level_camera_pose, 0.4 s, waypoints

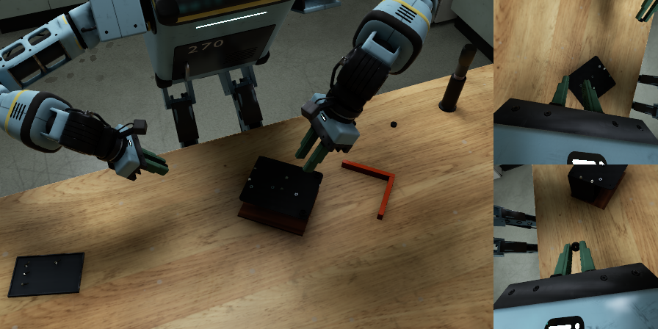R -199 895 749, 61 75 23, 35 0 -94, 16. L 110 778 666, -42 90 -16, -35 0 94, 26. Camera 1022, -1 77 64, 100 1 0
R450724437561575523535500406016 L527694417458590484465500594026

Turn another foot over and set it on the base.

R476717441585543531535500406009 L528688435428565473465500594026
